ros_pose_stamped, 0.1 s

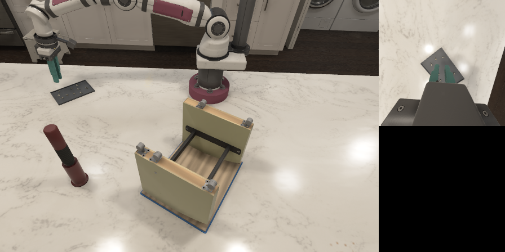R 44 -597 77, 1 -13 -99, -100 3 -1, 14. Camera 796 -96 610, -69 2 -72, -1 100 4
pose: {position: {x: 0.0441, y: -0.5971, z: 0.0767}, orientation: {x: 0.696, y: -0.715, z: 0.051, w: 0.042}}
gripper: {position: 0.0138}

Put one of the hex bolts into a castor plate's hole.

pose: {position: {x: 0.0407, y: -0.5938, z: 0.0733}, orientation: {x: 0.604, y: -0.795, z: 0.052, w: 0.026}}
